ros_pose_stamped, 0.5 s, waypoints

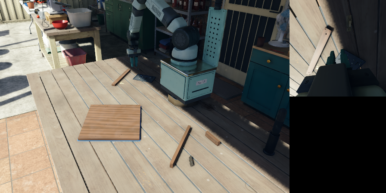R 88 -493 76, -1 1 -100, -99 15 1, 20. Camera 830 963 729, -43 -75 -49, -87 50 0
pose: {position: {x: 0.0880, y: -0.4930, z: 0.0757}, orientation: {x: -0.650, y: 0.760, z: 0.006, w: 0.002}}
gripper: {position: 0.0198}

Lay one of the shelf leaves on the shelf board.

pose: {position: {x: 0.0237, y: -0.5515, z: 0.0448}, orientation: {x: -0.620, y: 0.785, z: 0.001, w: 0.000}}
